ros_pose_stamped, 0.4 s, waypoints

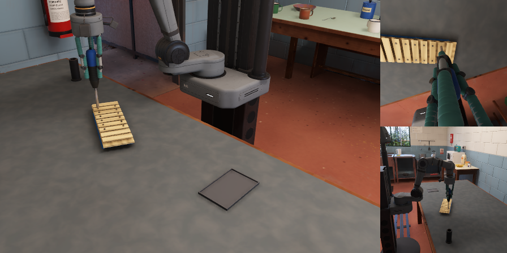R 498 -136 171, 0 0 -100, 40 -92 0, 34. Base. Camera 1081 915 612, -62 -61 -49, -71 71 1
pose: {position: {x: 0.4983, y: -0.1365, z: 0.1714}, orientation: {x: 0.979, y: 0.202, z: 0.000, w: 0.000}}
gripper: {position: 0.0345}
base: {forward: 0.0000, left: 0.0000, turn_left: 0.000}

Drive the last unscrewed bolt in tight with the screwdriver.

pose: {position: {x: 0.4985, y: -0.1365, z: 0.1688}, orientation: {x: 0.979, y: 0.202, z: 0.000, w: 0.000}}
gripper: {position: 0.0203}
